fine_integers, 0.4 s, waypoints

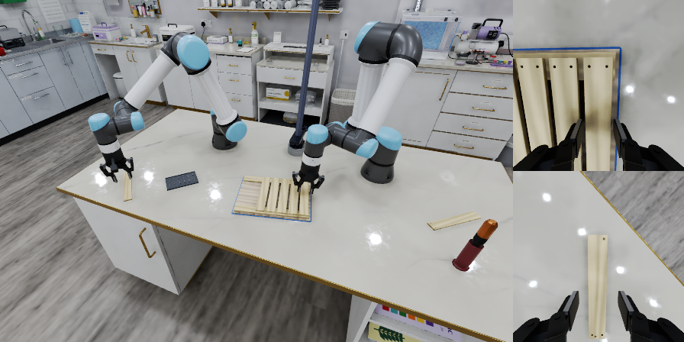R 593 -657 76, 1 0 -100, 71 -71 0, 54. L 344 135 44, 3 -7 -100, -23 97 -7, 42. Camera 1223 292 805, -73 -32 -60, -39 92 -3
59267,-65707,7562,29015,11973,68,5401,34445,13452,4446,-3600,30969,-1095,4182

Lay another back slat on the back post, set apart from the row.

59267,-65716,7567,29009,11987,92,5400,34441,13454,4671,-3606,30967,-1231,4200
